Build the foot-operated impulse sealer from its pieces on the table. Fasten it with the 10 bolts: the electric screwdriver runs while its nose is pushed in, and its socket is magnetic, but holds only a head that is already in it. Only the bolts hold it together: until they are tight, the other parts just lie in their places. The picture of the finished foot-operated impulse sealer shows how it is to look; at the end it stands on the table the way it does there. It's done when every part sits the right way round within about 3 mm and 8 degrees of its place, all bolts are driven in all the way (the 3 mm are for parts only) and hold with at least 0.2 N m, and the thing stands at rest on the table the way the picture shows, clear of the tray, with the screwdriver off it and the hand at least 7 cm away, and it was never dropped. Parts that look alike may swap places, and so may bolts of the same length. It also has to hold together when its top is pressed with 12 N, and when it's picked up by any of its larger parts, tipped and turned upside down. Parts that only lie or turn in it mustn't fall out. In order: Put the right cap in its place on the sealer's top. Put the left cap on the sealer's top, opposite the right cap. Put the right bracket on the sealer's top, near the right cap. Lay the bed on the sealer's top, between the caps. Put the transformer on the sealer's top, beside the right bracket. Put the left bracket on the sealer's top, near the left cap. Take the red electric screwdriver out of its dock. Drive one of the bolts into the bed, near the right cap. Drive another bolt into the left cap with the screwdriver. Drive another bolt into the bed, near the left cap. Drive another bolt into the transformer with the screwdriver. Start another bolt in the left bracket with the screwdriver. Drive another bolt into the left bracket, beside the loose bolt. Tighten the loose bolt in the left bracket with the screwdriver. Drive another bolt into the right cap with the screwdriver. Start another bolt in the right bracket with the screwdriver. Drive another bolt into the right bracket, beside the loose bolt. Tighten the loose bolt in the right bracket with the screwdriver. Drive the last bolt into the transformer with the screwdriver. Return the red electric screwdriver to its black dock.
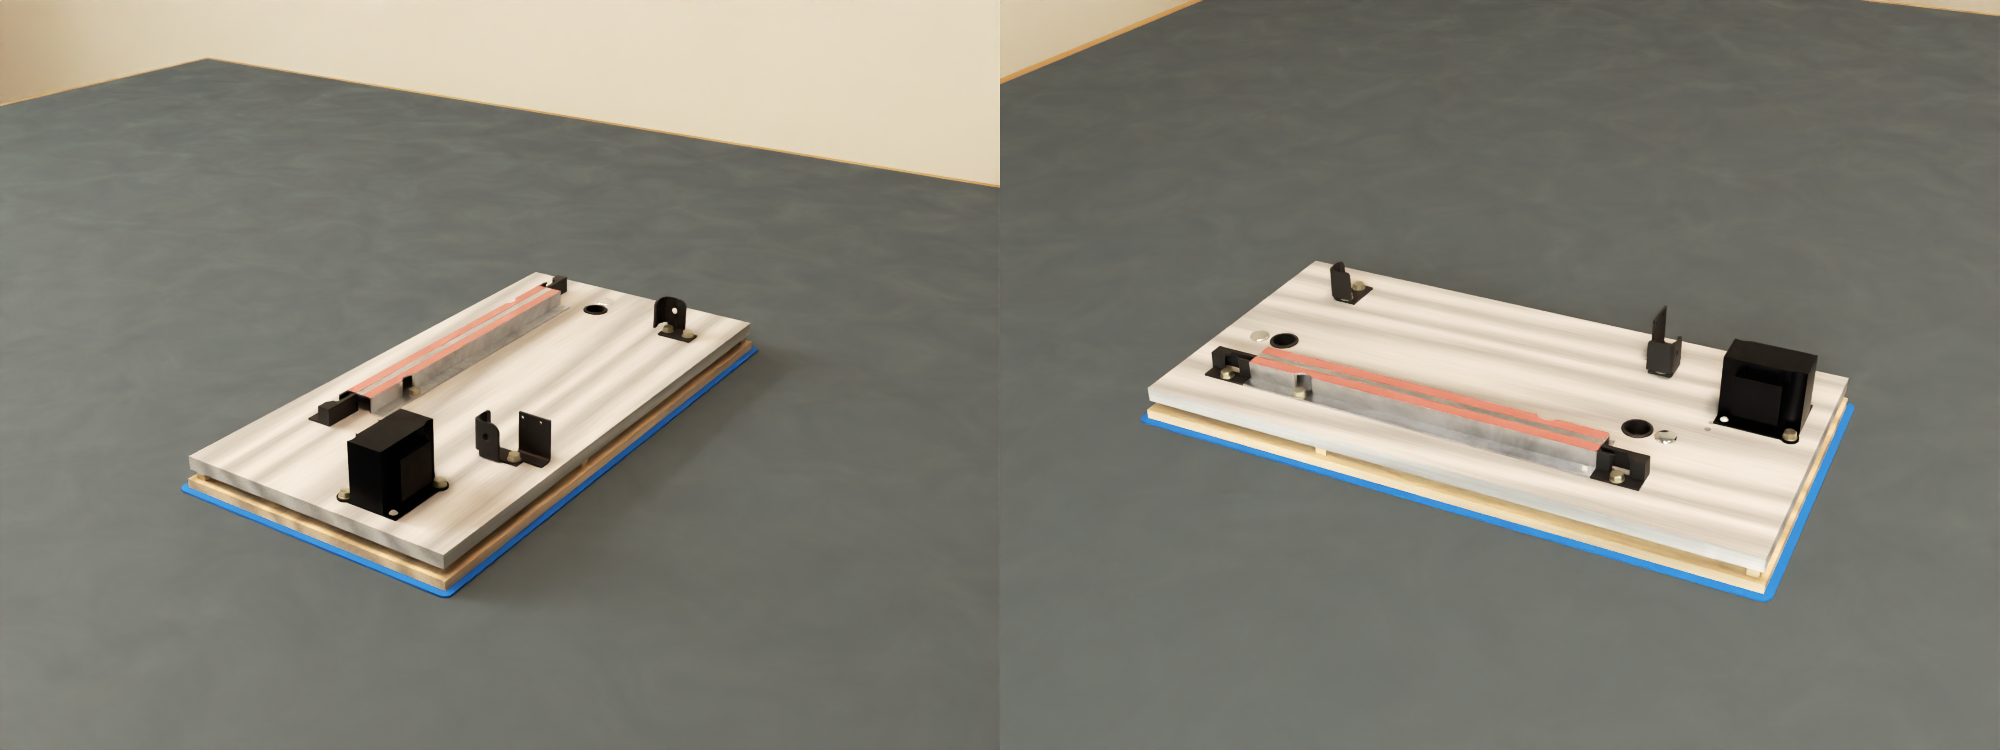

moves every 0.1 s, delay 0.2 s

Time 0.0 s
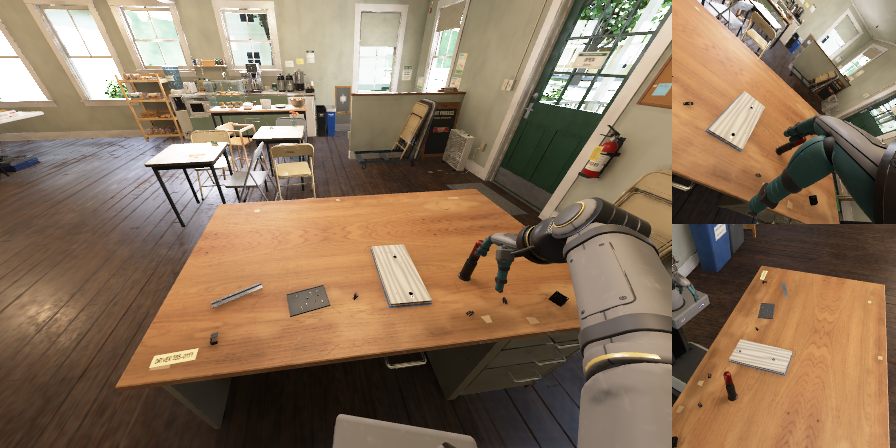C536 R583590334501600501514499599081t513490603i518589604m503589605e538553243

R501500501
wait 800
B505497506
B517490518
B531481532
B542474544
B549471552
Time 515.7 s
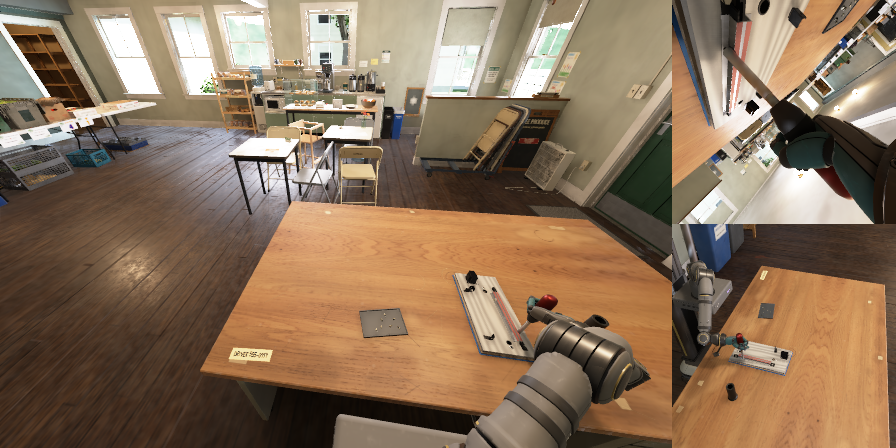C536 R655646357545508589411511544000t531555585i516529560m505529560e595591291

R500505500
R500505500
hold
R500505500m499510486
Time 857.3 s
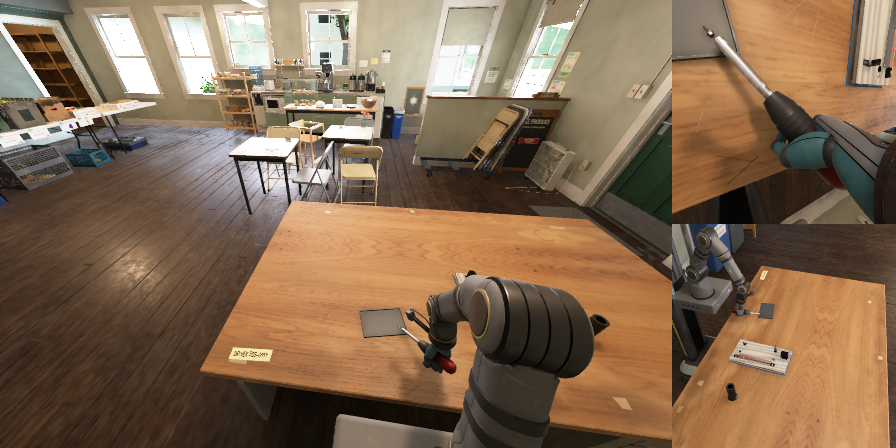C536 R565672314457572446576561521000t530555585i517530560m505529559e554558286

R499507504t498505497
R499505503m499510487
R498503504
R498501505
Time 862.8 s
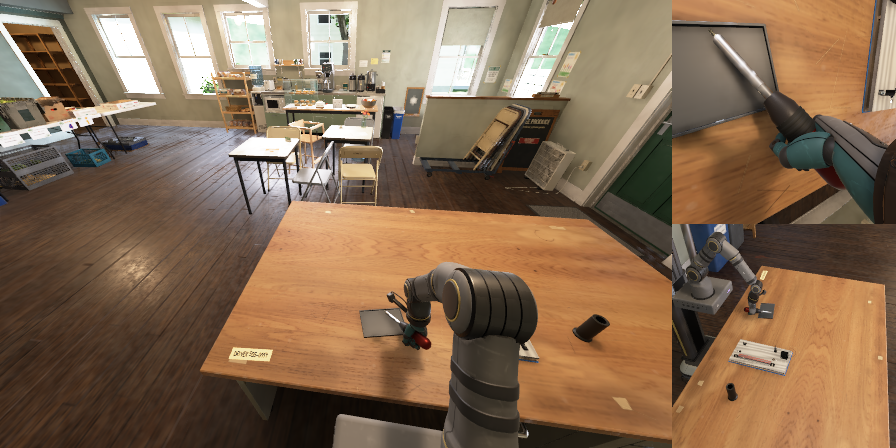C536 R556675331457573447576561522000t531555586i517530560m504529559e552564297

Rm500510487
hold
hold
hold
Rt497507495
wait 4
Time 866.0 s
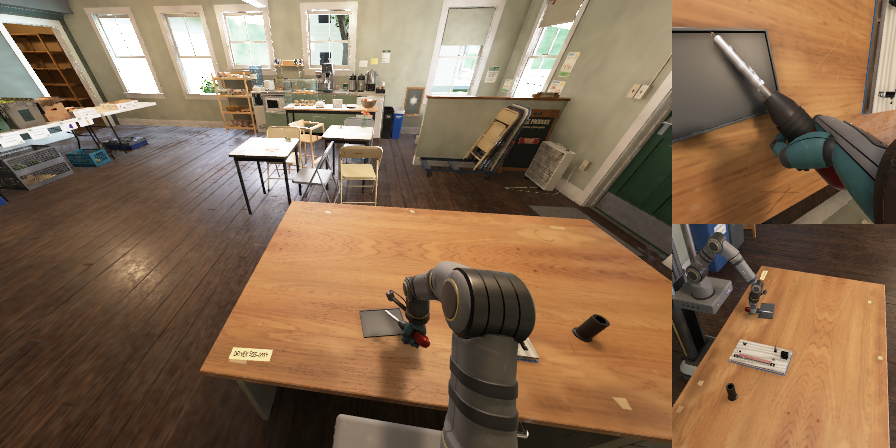C536 R555675332457573447576561522000t531555585i517530560m504529559e552565297

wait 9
Rm501510487
hold
hold
Rt497506496
hold
hold
Rm500510487
hold
hold
Rm499510487
Rt498505497i501507484
hold
hold
hold
hold
hold
Rt499506497
hold
Rm501510487
hold
hold
hold
R501496500t498507495
R502490498
R505481499501499499500
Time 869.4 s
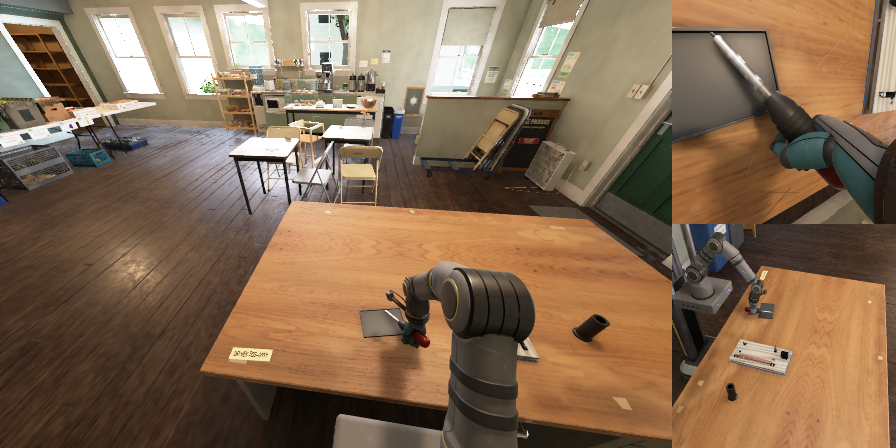C536 R555675332457573447576561522000t530554586i516530560m505529559e552565297

R512471503505495499500
R521465513510490498500
R532463524516482497500
R540464533521476495500m499510487
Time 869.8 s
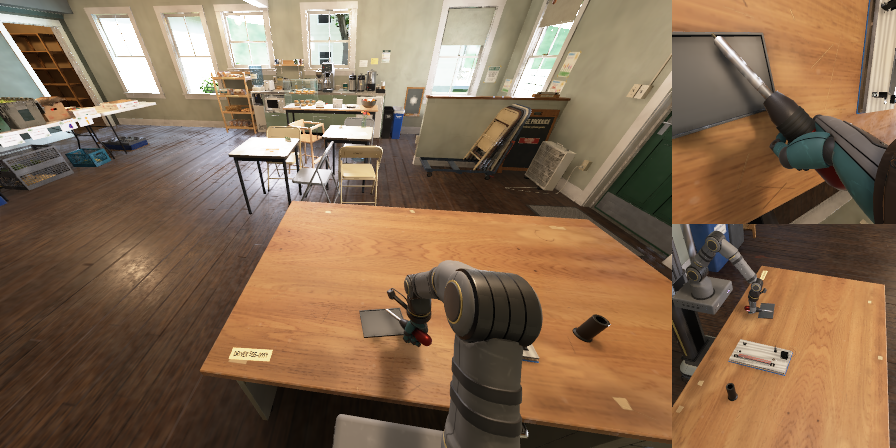C536 R557670332458574447576560525000t530555585i516530560m505529559e552561292

R546465539523472493500
R548467541524470491500
R549468541523469489500
R549469541523469486500i502507485
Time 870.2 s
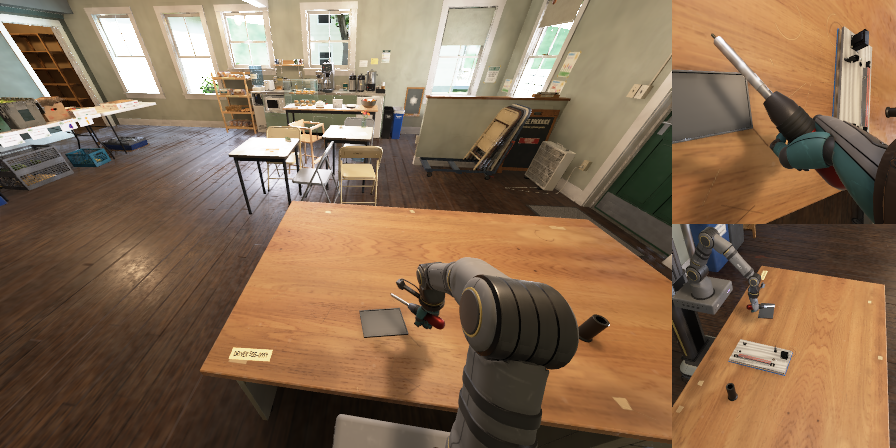C536 R569660341473585455569549552000t530555585i516530560m504529559e553557286

R548471540522469484500
R548472540521469482500
R548474540519470480500
R547475540518470478500
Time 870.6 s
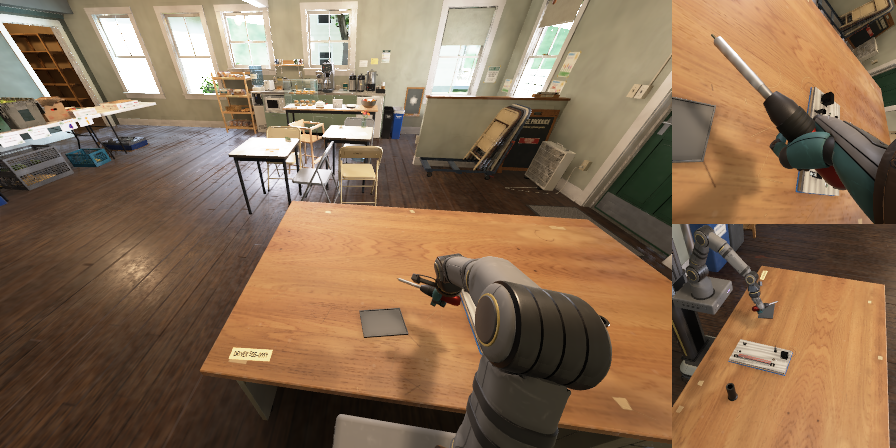C536 R586650355501596473550523583000t530555585i517530560m504529559e555556282

R547476540517471476500m500511487
R546478539516471475500
R546479538514472474500
R546481538513472473500
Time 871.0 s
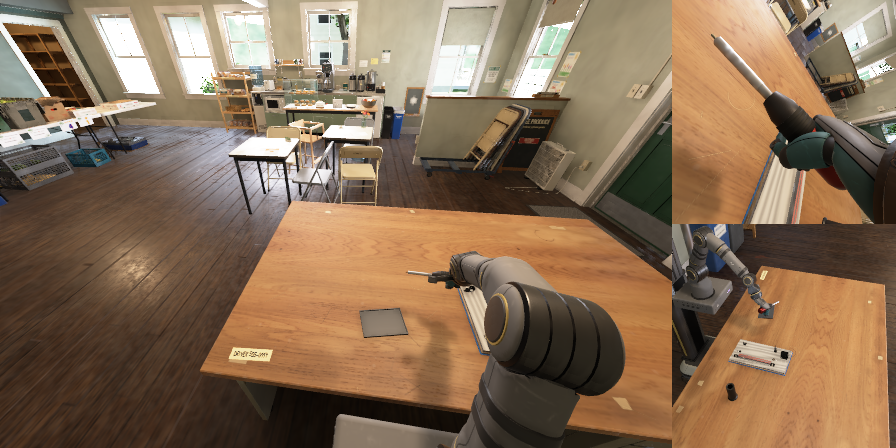C536 R599644366525596491529501596000t530555585i517530560m504529559e557557283

R546482538512473471500m501510487
R546484538511474470500i501507485
R545485538511475469500
R544486538510476468500
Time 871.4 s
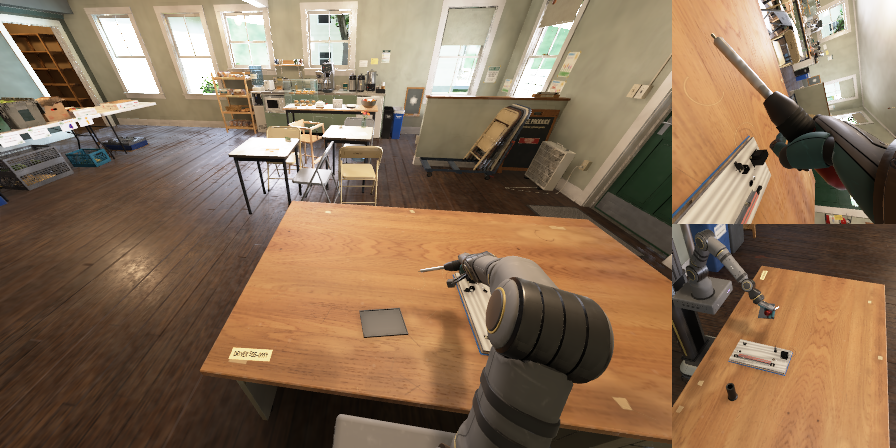C536 R613638378550586514499485599000t530555585i517530560m505529559e560560289

R545487537509477467500
R545488537508478466500
R546489537507478466500
R546490537507479465500
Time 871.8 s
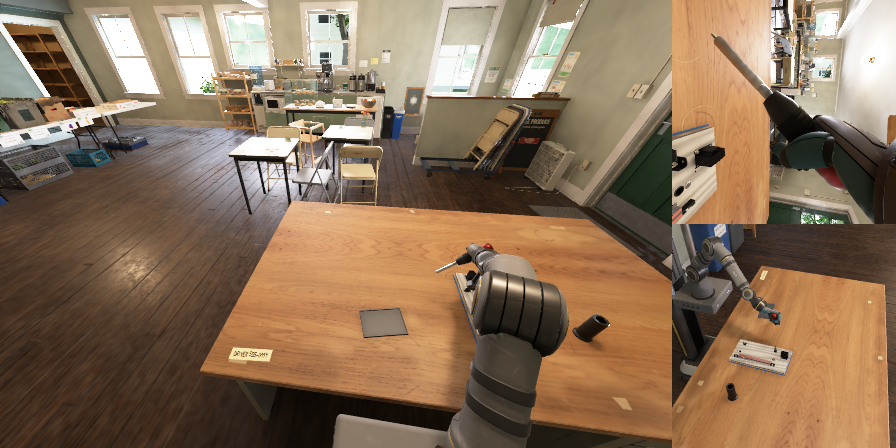C536 R629633392570561538466482592000t530555585i517530560m505529559e562569298

R545492537506480465500m499511487
R544495536506481465500
R541498534505482467500
R535505529504485471500
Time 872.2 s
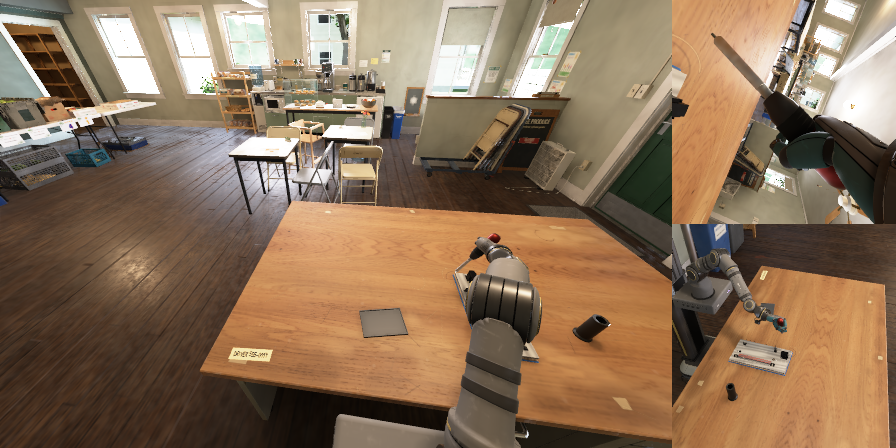C536 R641630402577535554445491583000t530555585i517530560m505529559e571583306

R526516521503489478500
R516523514502492485500
R507525507
R503522504
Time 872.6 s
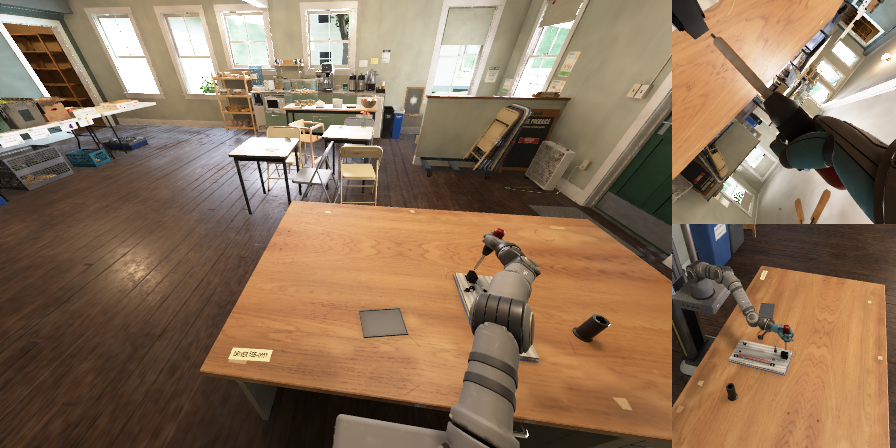C536 R652631411574511566433506574000t530555585i517530560m504529559e581602308

R500516501
R500510500t498507496
hold
hold
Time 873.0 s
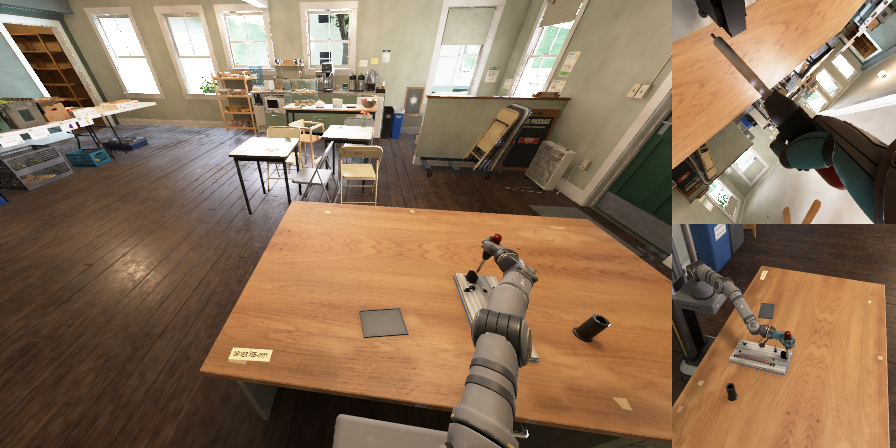C536 R653637412573506568431509572000t530555585i517530560m504529559e583609308

hold
hold
Rm500510487
hold
hold
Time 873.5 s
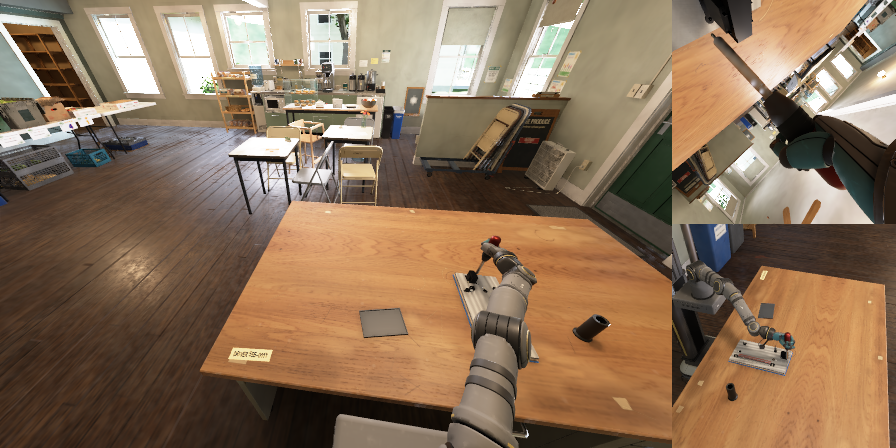C536 R653638412573506568431509572000t530555586i517530560m505529559e583610308

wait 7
Rt498506496
hold
hold
hold
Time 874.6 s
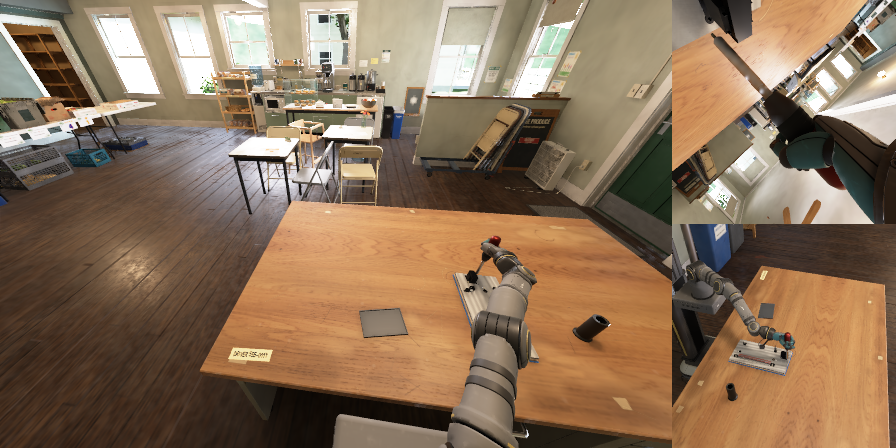C536 R653638412573506568431509572000t530555585i517530560m505529559e583610308

Rm501511487
hold
hold
hold
hold
Rm499511487
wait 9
R498500499
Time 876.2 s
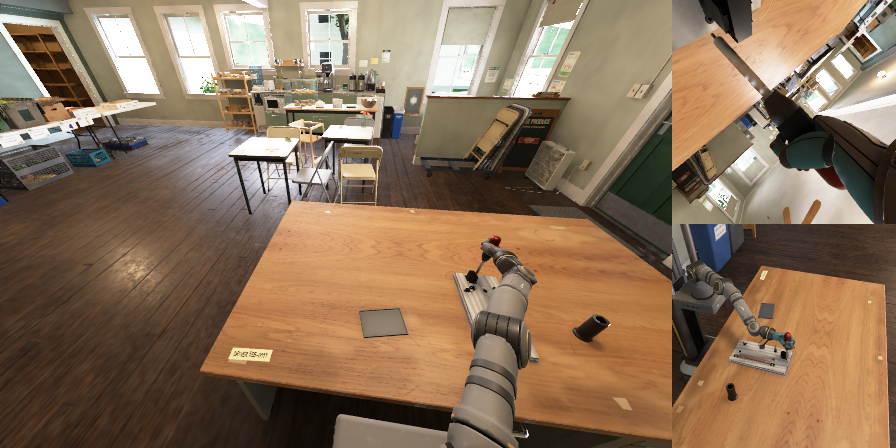C536 R653638412573506568431509572000t530555585i517530560m505529559e583610308

R496501499
R494503499
R494504498
R495505498
R497504498
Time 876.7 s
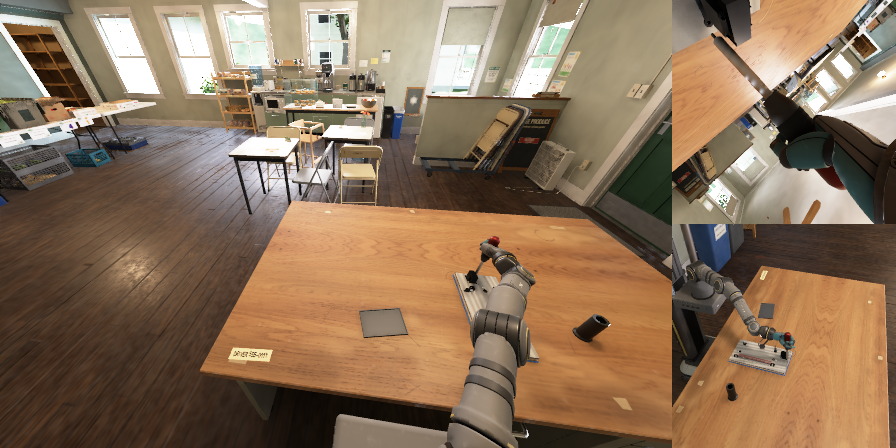C536 R652639412573506568431509572000t530555585i517530560m505529559e582608308

R498503499499500501500
hold
R499502500
hold
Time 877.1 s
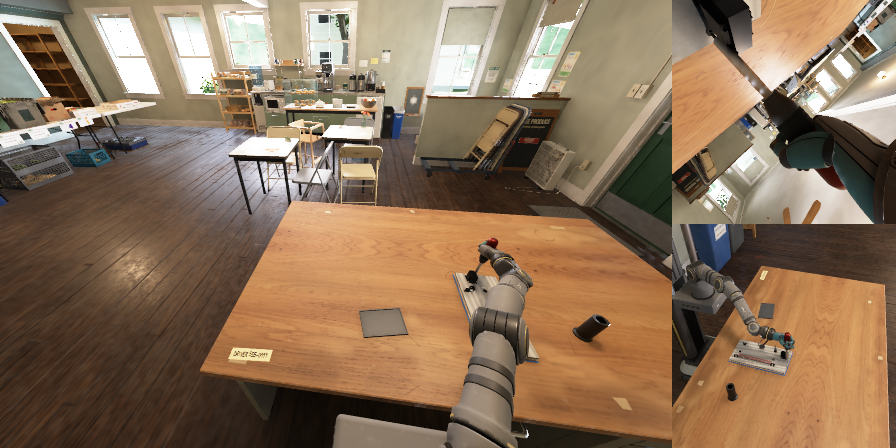C536 R651640412573507568431509572000t530555585i517530560m505529559e582608309

hold
hold
R500500500
hold
hold
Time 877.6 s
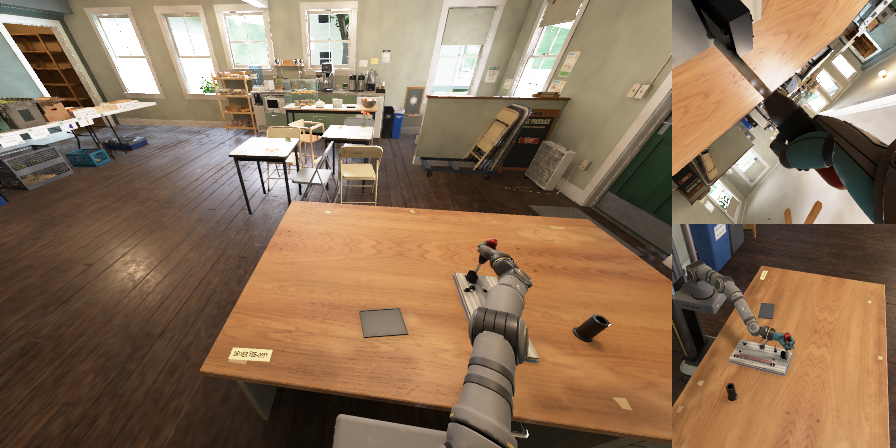C536 R651641412573507568431509572000t530555585i517530560m505529559e582608309

Ri501507485
hold
R500501499
hold
R500499500
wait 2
Rt498505497
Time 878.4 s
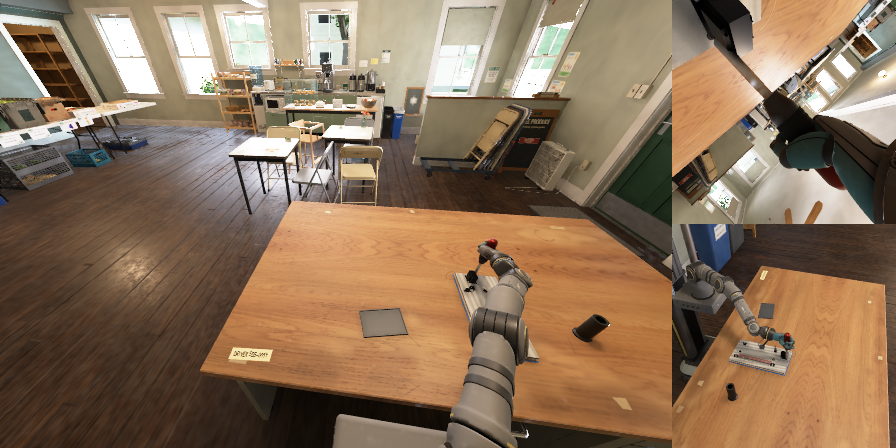C536 R651641412573507568431509572000t530555585i516530560m504529559e582608309

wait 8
Rm501511487
hold
hold
hold
hold
Rm500511487
hold
Rm499511487
Rt498506497
R500498499
hold
hold
hold
R500498500
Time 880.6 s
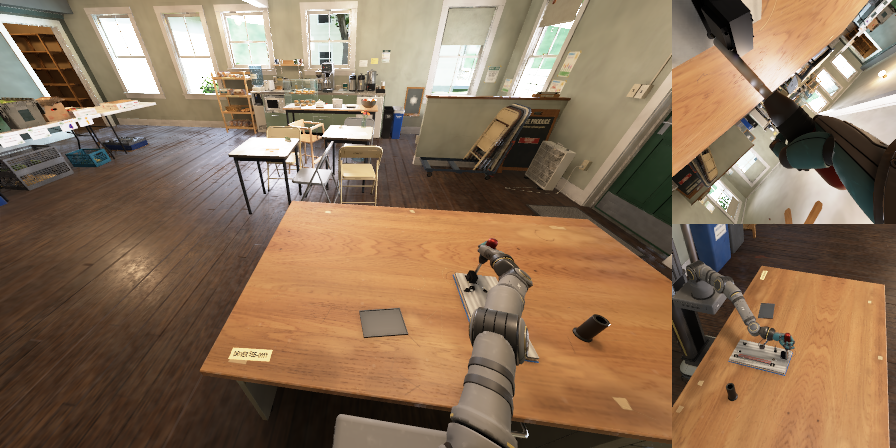C536 R651641412573507568431509572000t530555586i516530560m504529559e582608309

hold
hold
hold
Rt498506496
hold
hold
R499500500t498506496
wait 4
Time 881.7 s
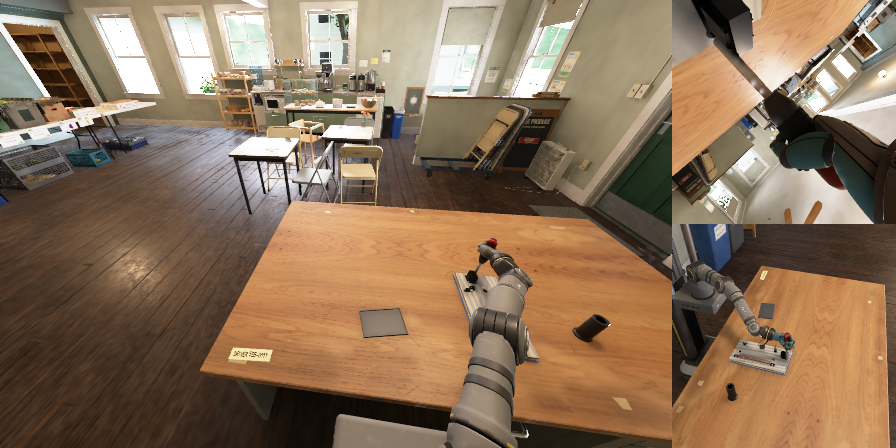C536 R651641412573507568431509572000t530555586i516530560m504529559e582608309

R500500499
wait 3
R499500500
hold
R499501500
hold
R500501499
hold
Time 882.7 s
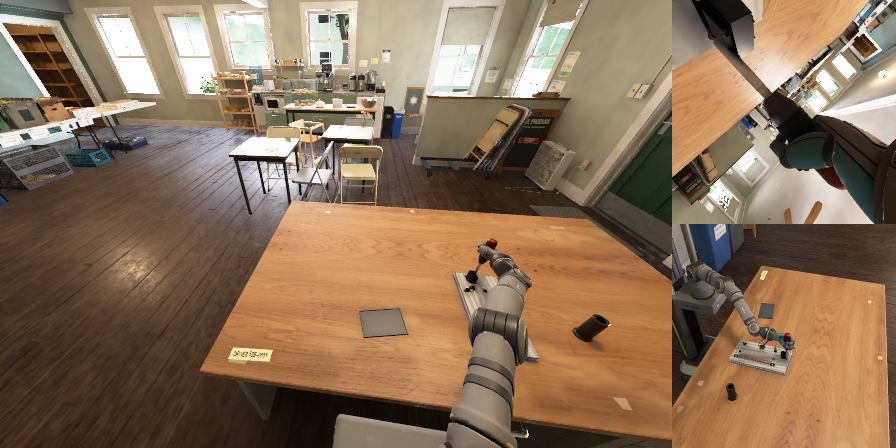C536 R651641412573507568431509572000t530555586i516530560m504529559e582609309

R500501499m501511488
hold
hold
hold
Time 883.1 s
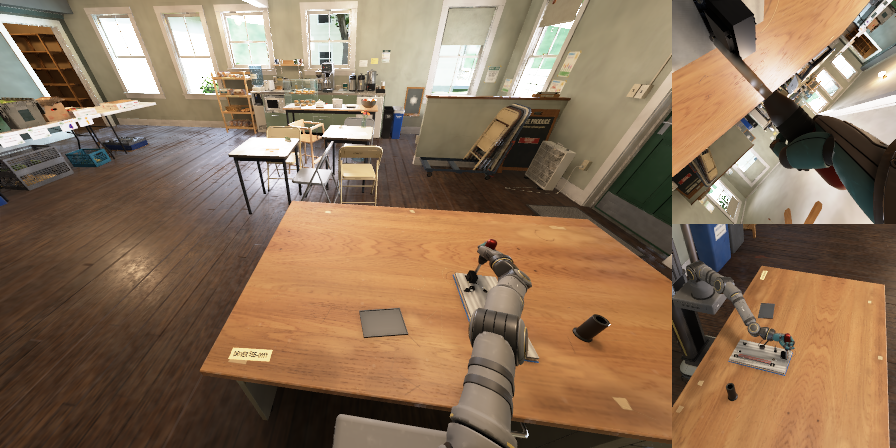C536 R651642412573507568431509572000t530555586i516530560m505529559e582609309

Rm500510487
hold
hold
Rm499510487
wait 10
Rm500510487
Ri502507485
hold
hold
R500500500
R500501500
R500503500
R500505500
R500507500
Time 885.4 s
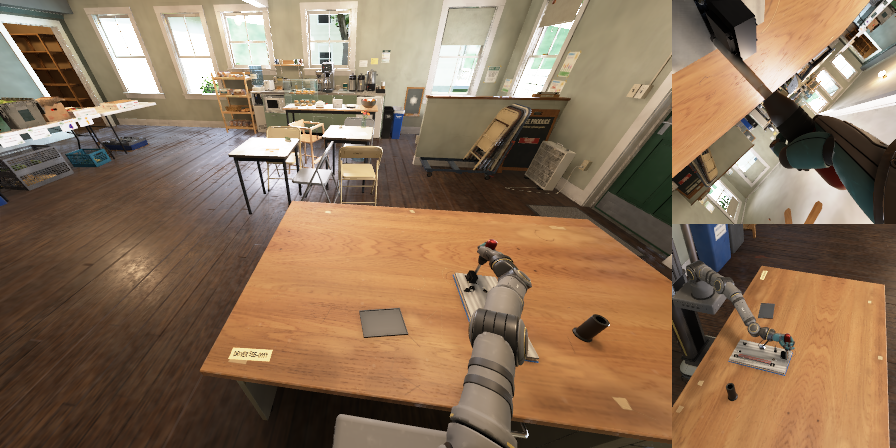C536 R651642412573507568431509572000t530555586i517530560m504529559e582609309

R500507500i501507485m501510487
R500507500
hold
R500506500
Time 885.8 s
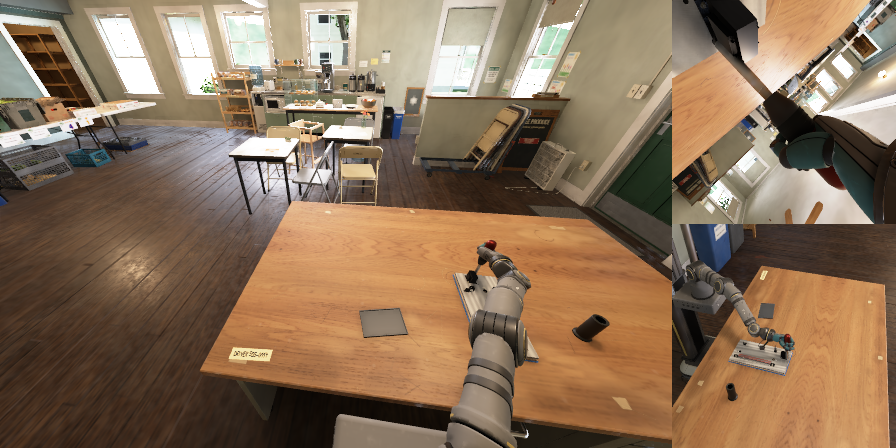C536 R651643412573507568431509572000t530555586i516530560m505529559e583610309

hold
hold
R500506500
Rm500510487
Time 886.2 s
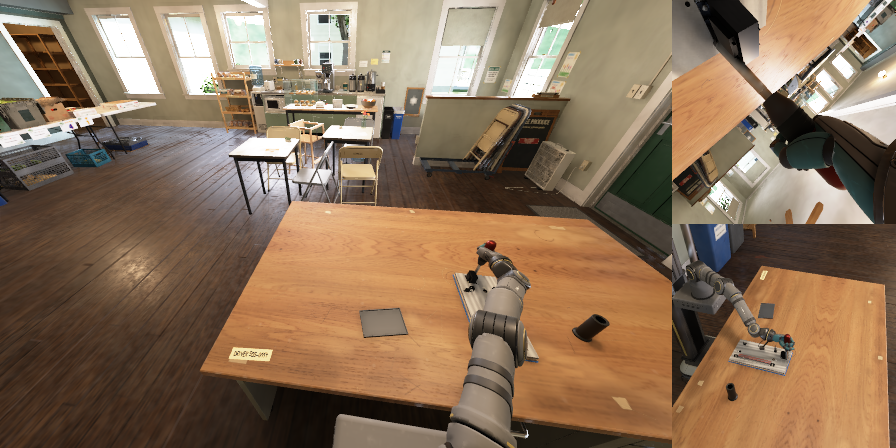C536 R651643412573508568431509572000t530555586i516530560m505529559e583610309

hold
hold
hold
hold
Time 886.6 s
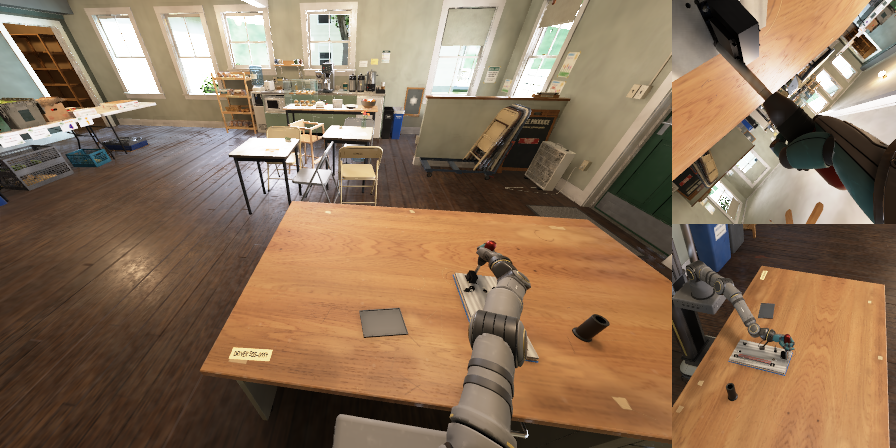C536 R651643412572508568431509572000t530555586i516530560m505529559e583610309

hold
hold
hold
hold
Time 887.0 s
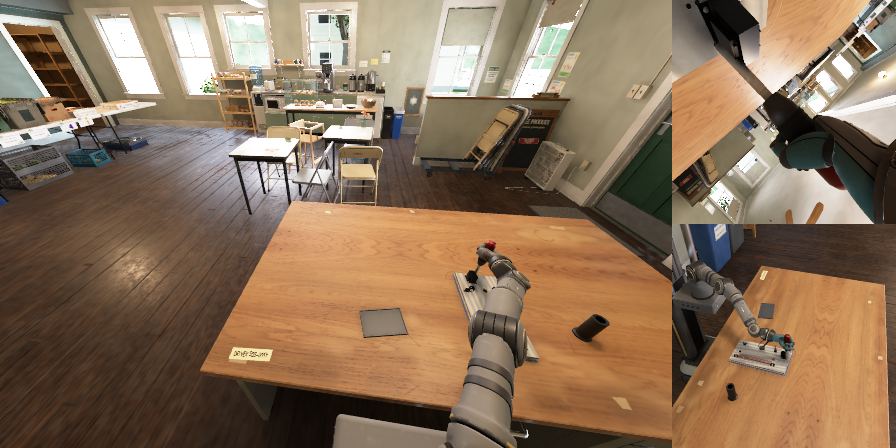C536 R651644412572508568431509572000t530555586i516530560m505529559e583610309

Rm500511487
hold
hold
hold
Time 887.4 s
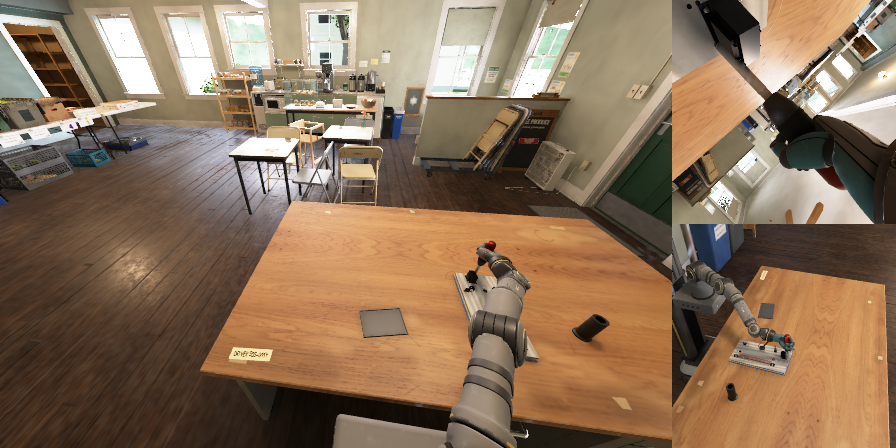C536 R651644412572508568431509572000t530555586i516530560m505529559e583610309

hold
hold
hold
hold
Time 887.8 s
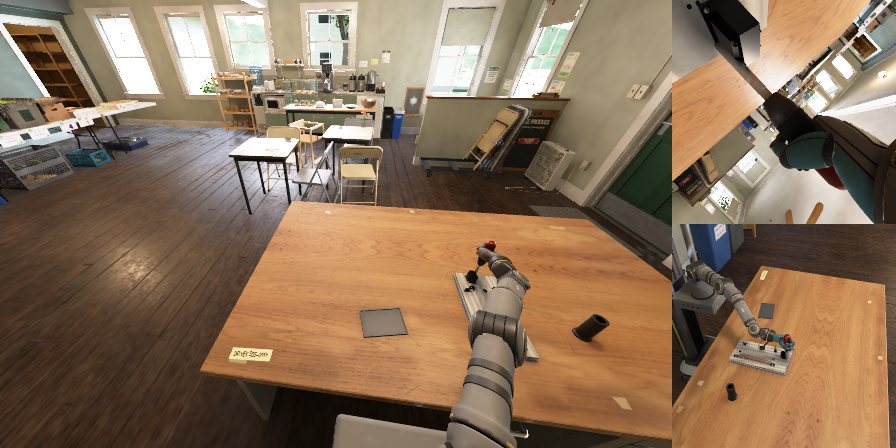C536 R651644412573508568431509572000t530555586i516530560m505529559e583611309

hold
hold
hold
hold
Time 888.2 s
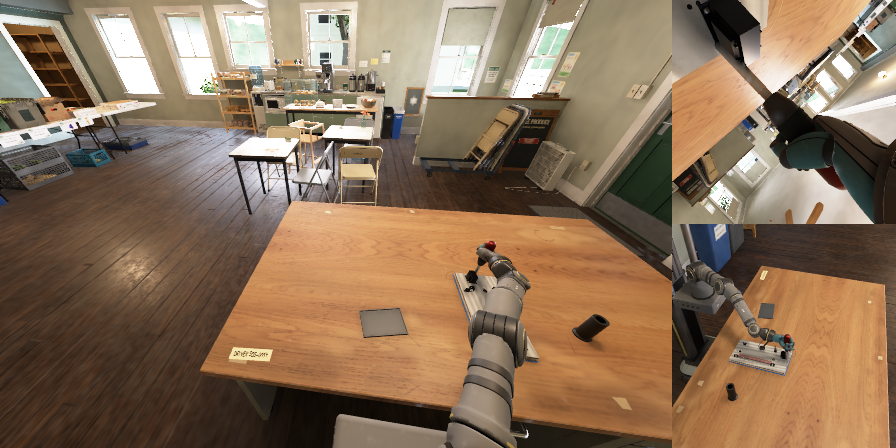C536 R651644412573508568431509572000t530555586i516530560m505529559e583611309

hold
hold
hold
hold
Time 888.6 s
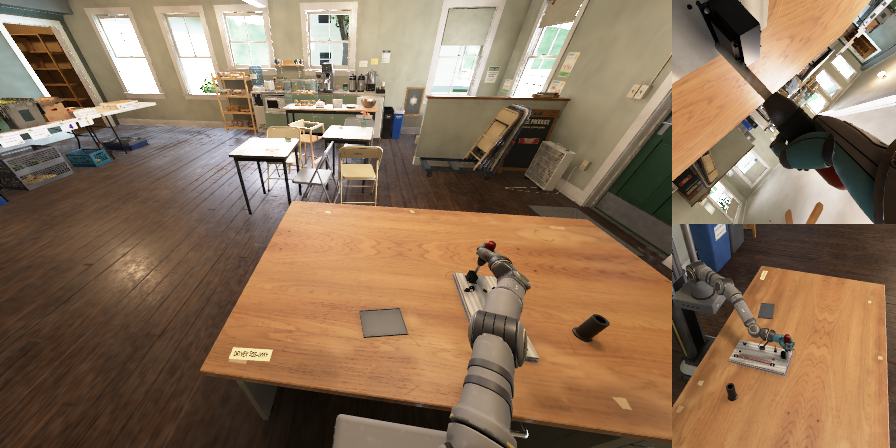C536 R651644412573508568431509572000t530555586i517530560m505529559e583611309

Ri502507485
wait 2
R500503500
R500500500
R500496500
R500490500
R500487500t498507496
R500485500501500500500
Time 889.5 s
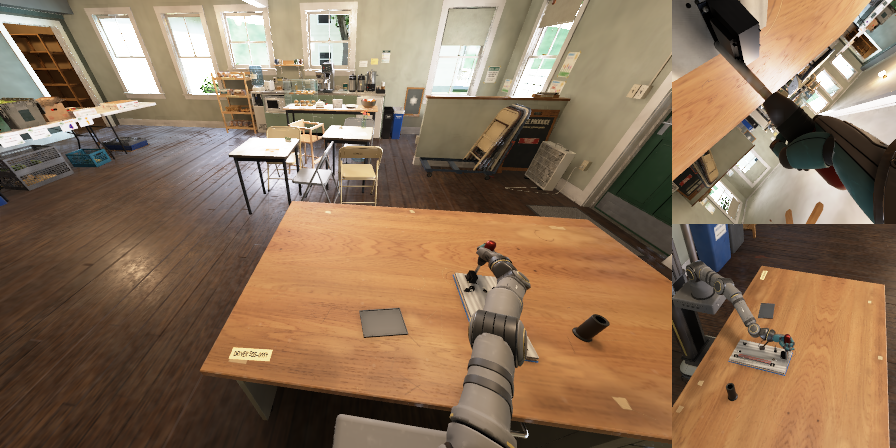C536 R651643412573508568431509572000t530555586i517530560m505529559e582610309

R499484500m499510487
hold
R500494500
hold
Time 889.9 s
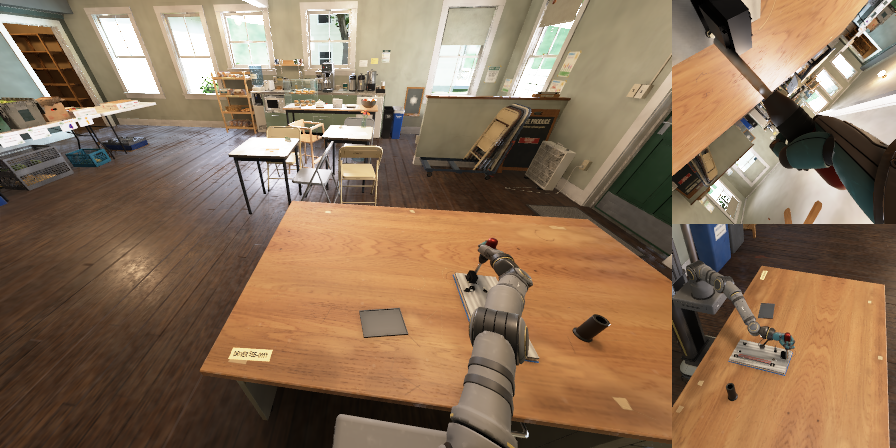C536 R651639412573507568431509572000t530555586i517530560m504529559e582607309

hold
Ri501507485
hold
Rm500510487
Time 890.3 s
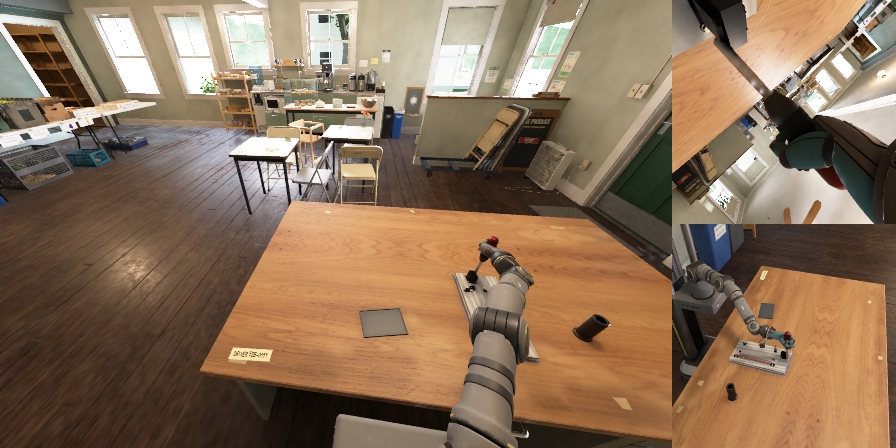C536 R651639412573507568431508572000t530555586i517530560m505529559e582607309

hold
hold
hold
hold
hold
hold
hold
hold
hold
hold
hold
hold
Rm501510487
hold
Rt498507495
hold
hold
hold
Rm499510487
hold
hold
hold
hold
hold
Rt499506496
hold
hold
hold
hold
Rm500510486
hold
hold
hold
hold
Rt498506496
hold
hold
hold
Rm500510487
Rt497506497
hold
hold
Ri501507485
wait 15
Rt498507496
hold
hold
hold
hold
hold
Rt499507495
hold
hold
hold
hold
Rt498506496
hold
hold
hold
hold
hold
hold
hold
hold
hold
hold
hold
hold
hold
Rm499511488
hold
hold
Rt497506497
Rm500510487
hold
hold
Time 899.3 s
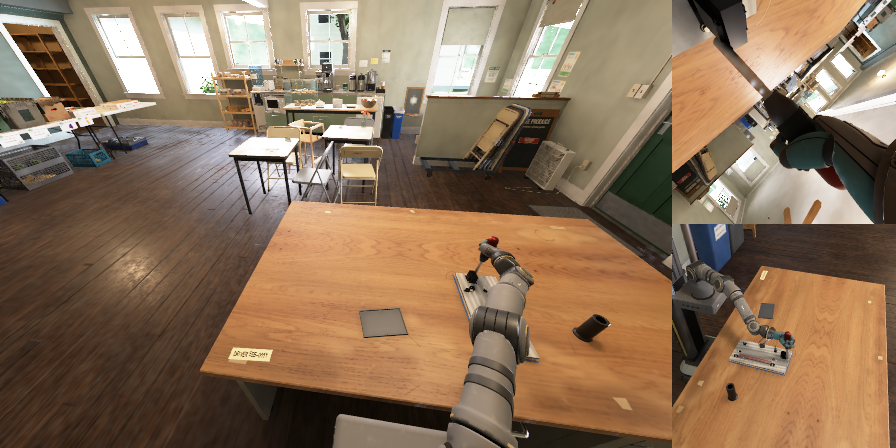C536 R651639412573507568431508572000t530555586i516530560m505529560e582607309

hold
hold
hold
hold
hold
Rm501510487
hold
hold
hold
Rt498506496
hold
hold
Rt499506496m499510487
hold
hold
hold
Rm500510486
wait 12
Rt498506496
hold
hold
hold
Rm500510487
hold
hold
hold
R500496500
R500491500
R500483500
R499476499
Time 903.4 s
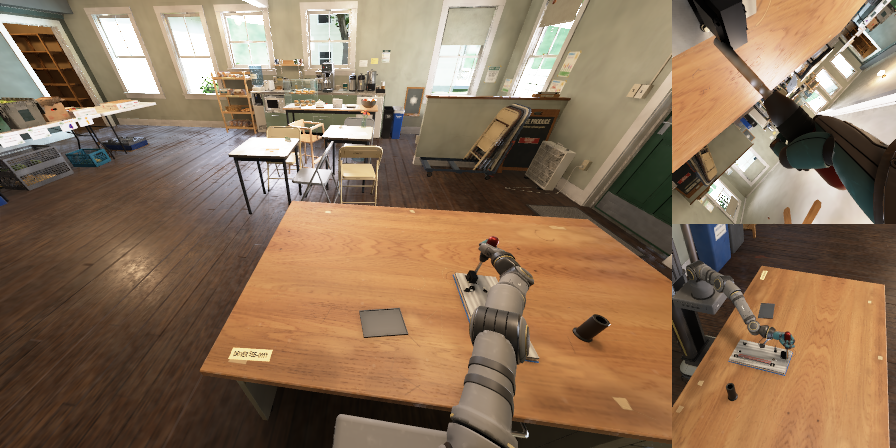C536 R651638412573507568431508572000t530555585i516530560m505529559e582607309

R499473499
R500474499
R500480499
hold
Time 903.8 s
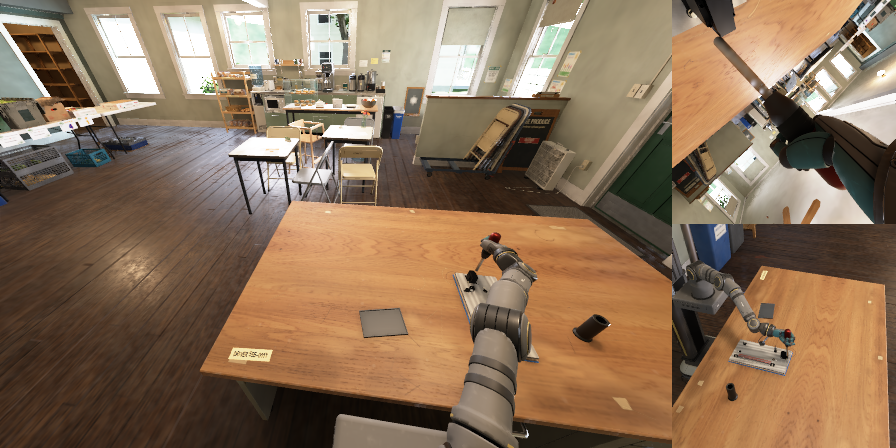C536 R651631412573507568431508572000t530555585i516530560m505529559e581602309

hold
Rt497506497
hold
hold
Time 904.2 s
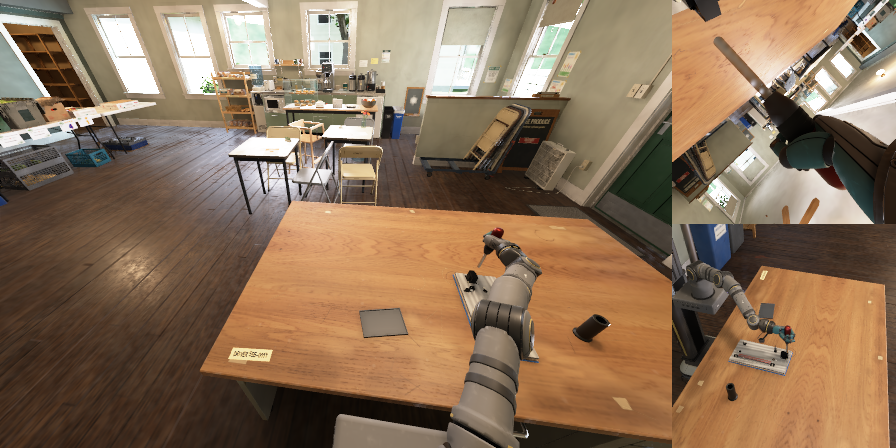C536 R651628412573507568431508572000t530555585i516530560m505529559e580601308

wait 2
B499496500
Rt498506496 B496486500
B492473500
B488460500
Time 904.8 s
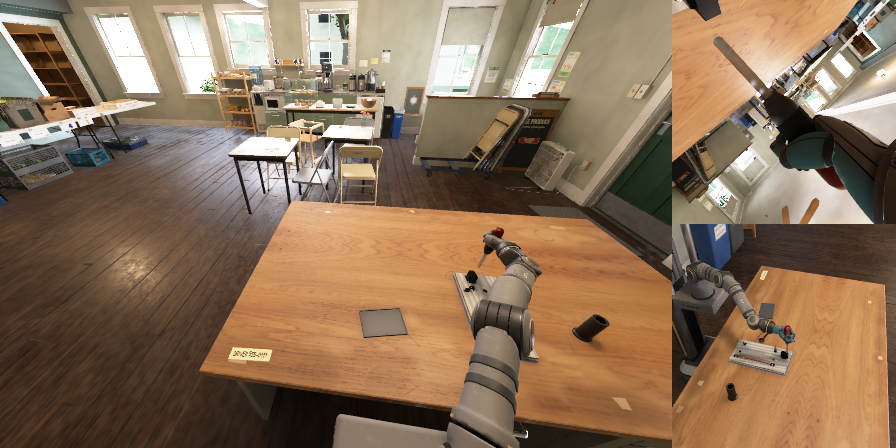C536 R652628411573507568431509572000t530555586i516530560m505529559e582601308

B485450500
B483442500
R501499499 B481437500
B481434500
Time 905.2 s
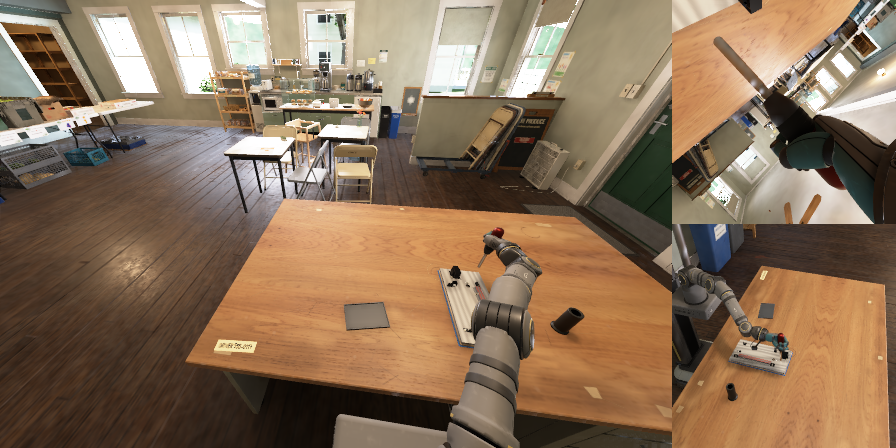C537 R657630406573507568431508572000t530555586i516530560m505529559e586603303

Rt499506496 B481436500
B483440500
Ri502507484 B485448500
B488457500
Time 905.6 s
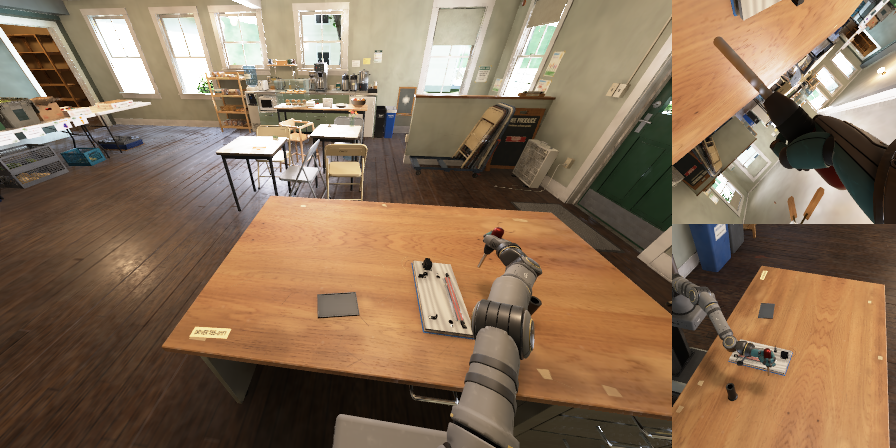C536 R654627407573507568432508573000t530555585i516530560m505529559e583600305

B491469500
B494483500
hold
hold
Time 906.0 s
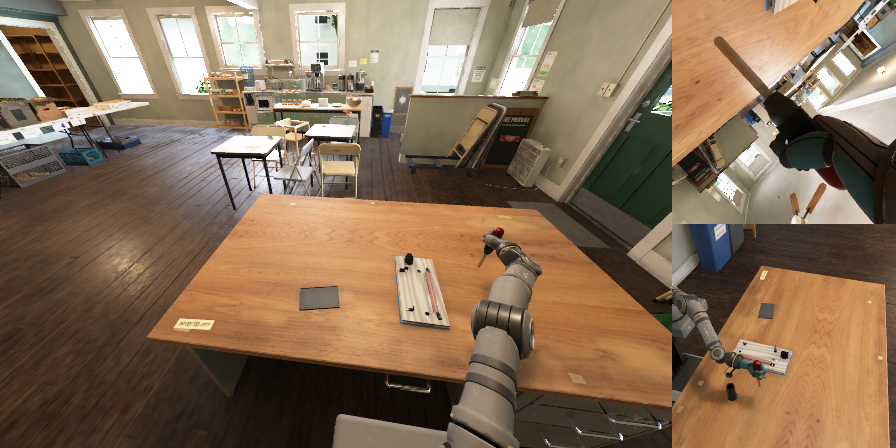C536 R649631409572507569431508572000t531555585i517530560m505529559e577603306

hold
hold
hold
Ri501507485
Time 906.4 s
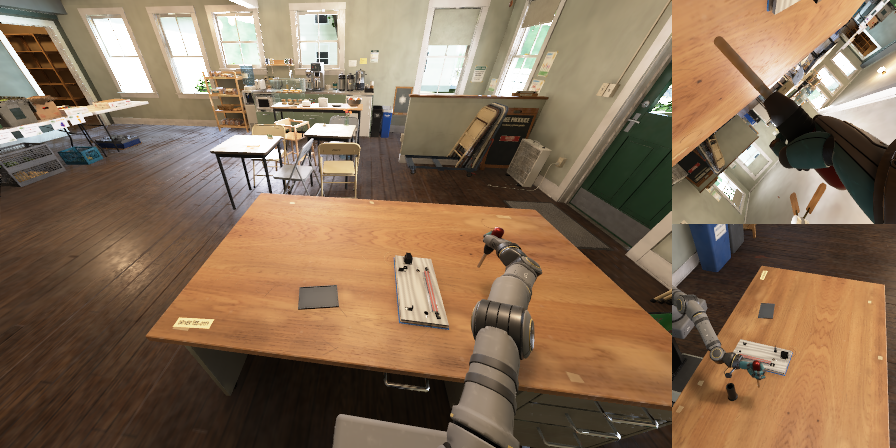C537 R650632405573507568432508573000t531555585i517530560m505529559e578605303

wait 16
Rt497506497i500507485
hold
R500496496
R501491490500498500500
R503484480500497500500
